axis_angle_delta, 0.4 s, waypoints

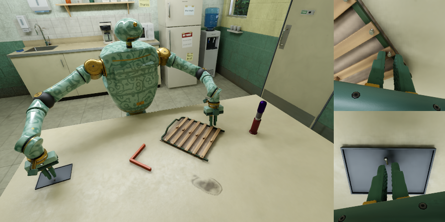R 461 -585 30, 0 0 -100, 8 -100 0, 9. L 580 325 42, 18 -6 -98, 33 94 1, 15. Base. Camera 1150 -319 692, -73 40 -55, 50 87 -3

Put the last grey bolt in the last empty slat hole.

right position: 0.1 0.3 -1.7; rotation: 0.00 0.02 -1.00 1.5; gripper: 0.9
left position: -0.2 0.1 4.1; rotation: 0.43 -0.89 -0.13 0.1
base: 0.0 0.0 0.0
